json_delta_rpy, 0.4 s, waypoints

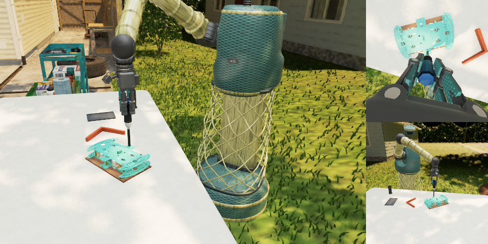R 908 -169 217, -1 0 -100, -65 -76 1, 26. Base. Camera 1685 487 599, -81 -43 -40, -48 88 3

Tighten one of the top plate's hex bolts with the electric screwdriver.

{"arm": {"position": {"x": 0.2, "y": -0.7, "z": -4.8}, "rotation": {"roll": 0.0, "pitch": -0.5, "yaw": 0.9}, "grip": 0.00}}
